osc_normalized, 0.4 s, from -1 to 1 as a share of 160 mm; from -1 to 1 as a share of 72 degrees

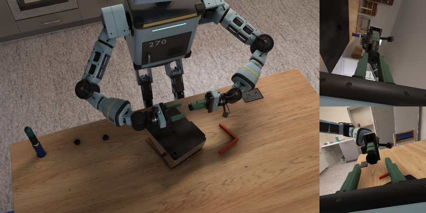R 471 -55 1000, 1 100 0, 100 -1 0, 56. L 469 7 1000, 0 -100 0, 0 0 100, 22. Base. Camera 1402 -428 2300, -59 17 -79, 31 95 -2

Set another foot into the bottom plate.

[-0.011, 0.186, -0.005, 0.000, 0.000, 0.000, -0.02, 0.000, 0.000, 0.000, 0.000, 0.000, 0.000, 1.00, 0.000, 0.000, 0.000]
